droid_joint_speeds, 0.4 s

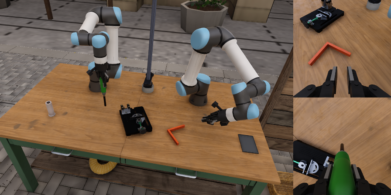R joints 9 -16 112 96 90 -132, 406 -228 294, 1 0 -100, -62 -78 0, 32. L joints -35 13 103 69 67 20, 481 434 178, -33 -71 -62, -90 43 0, 17. Camera 1505 226 1048, -79 -12 -60, -18 98 3

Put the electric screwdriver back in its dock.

[-0.65, -0.16, 0.06, -0.09, 0.00, -0.43, 0.72, 0.00, 0.00, 0.00, 0.00, 0.00, 0.00, 0.80]
